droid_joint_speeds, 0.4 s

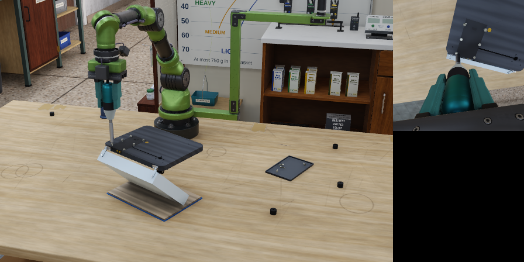R joints 7 31 5 55 -38 110 -39, 505 -36 301, 7 0 -100, -1 100 0, 36. Camera 1824 575 840, -88 -24 -40, -26 97 -1

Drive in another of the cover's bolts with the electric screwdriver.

[0.02, -0.02, 0.00, 0.05, 0.02, -0.04, 0.00, 0.72]
